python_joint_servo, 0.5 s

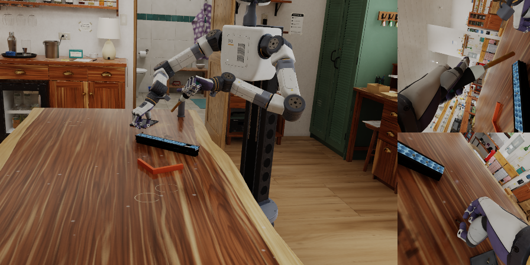R joints 49 35 -72 91 22 -61 64, 610 -150 17, 3 1 -100, 100 -1 3, 2, tips 18 34 106, 18 60 108, 6 43 73, -10 40 64, -21 39 58. L joints 23 40 -45 127 -20 -51 21, 570 132 228, 82 20 -54, -52 65 -55, 0, tips 67 -95 78, 21 -31 80, 6 -26 65, -12 -25 57, -27 -27 51. Torso joints 703. Base. Camera 1687 1488 574, -64 -72 -28, -76 65 5
right.servo_j([0.849, 0.612, -1.255, 1.584, 0.387, -1.073, 1.112])
right.gripper.move(0.002)
right.move_thumb(0.018, 0.034, 0.106)
right.move_index(0.018, 0.060, 0.108)
right.move_middle(0.006, 0.043, 0.073)
right.move_ring(-0.010, 0.040, 0.064)
right.move_little(-0.021, 0.039, 0.058)
left.servo_j([0.408, 0.690, -0.791, 2.208, -0.342, -0.896, 0.375])
left.gripper.move(0.000)
left.move_thumb(0.067, -0.095, 0.078)
left.move_index(0.021, -0.031, 0.080)
left.move_middle(0.006, -0.026, 0.065)
left.move_ring(-0.012, -0.025, 0.057)
left.move_little(-0.027, -0.027, 0.051)
torso.move(0.703)
base.move(0.000, 0.000, 0.000)

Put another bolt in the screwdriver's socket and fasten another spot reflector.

right.servo_j([0.842, 0.609, -1.255, 1.576, 0.379, -1.067, 1.112])
right.move_thumb(0.018, 0.035, 0.107)
right.move_middle(0.006, 0.043, 0.074)
right.move_ring(-0.010, 0.040, 0.066)
right.move_little(-0.021, 0.039, 0.059)
left.servo_j([0.403, 0.715, -0.777, 2.228, -0.320, -0.899, 0.377])
left.move_thumb(0.065, -0.095, 0.080)
left.move_index(0.022, -0.031, 0.076)
left.move_middle(0.005, -0.030, 0.061)
left.move_ring(-0.012, -0.028, 0.053)
left.move_little(-0.026, -0.027, 0.051)
base.move(0.000, 0.000, -0.001)
